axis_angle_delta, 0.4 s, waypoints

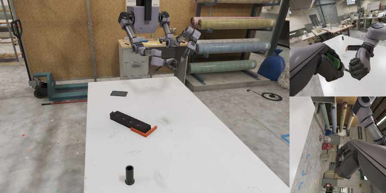R 648 1 271, 55 67 -51, -65 72 24, 0, tips 15 40 108, 21 51 109, 5 44 66, -12 42 58, -27 39 53. L 652 49 380, -11 -42 -90, -84 52 -14, 28, tips 14 -25 124, 22 -68 125, 5 -68 125, -12 -43 56, -28 -40 51. Base. Camera 1950 -1024 831, -78 43 -45, 47 88 2

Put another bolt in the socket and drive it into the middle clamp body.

right position: 0.0 0.0 0.1; gripper: 0.0; thumb: 0.1 0.4 -0.2; index: 0.0 -0.3 -0.2; middle: 0.0 0.0 0.0; ring: 0.0 0.0 0.0; little: 0.0 0.0 0.0
left position: -0.1 0.0 -0.2; rotation: 0.00 -0.47 -0.88 5.3; gripper: 1.3; thumb: 0.4 -3.5 -1.3; index: -0.1 2.1 -0.7; middle: -0.1 1.9 -0.8; ring: 0.0 0.1 0.1; little: 0.0 0.1 0.1
base: 0.0 0.0 0.0
